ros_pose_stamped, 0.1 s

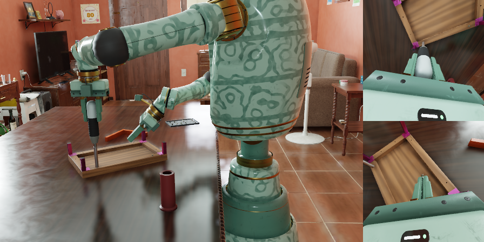R 459 64 63, 63 32 -71, 44 -90 -1, 2. L 472 278 195, 1 -1 -100, -95 -30 0, 32. Base. Camera -227 1250 483, 36 -90 -26, -93 -37 -3
right_pose: {position: {x: 0.4587, y: 0.0643, z: 0.0629}, orientation: {x: -0.900, y: -0.209, z: -0.373, w: 0.090}}
right_gripper: {position: 0.0017}
left_pose: {position: {x: 0.4723, y: 0.2777, z: 0.1954}, orientation: {x: 0.807, y: -0.591, z: 0.005, w: 0.002}}
left_gripper: {position: 0.0322}
base: {forward: 0.0000, left: 0.0000, turn_left: 0.000}

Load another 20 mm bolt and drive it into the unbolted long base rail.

right_pose: {position: {x: 0.4590, y: 0.0648, z: 0.0396}, orientation: {x: -0.900, y: -0.211, z: -0.372, w: 0.089}}
right_gripper: {position: 0.0000}
left_pose: {position: {x: 0.4718, y: 0.2778, z: 0.1934}, orientation: {x: 0.807, y: -0.591, z: 0.005, w: 0.002}}
left_gripper: {position: 0.0220}
base: {forward: 0.0000, left: -0.0001, turn_left: 0.000}
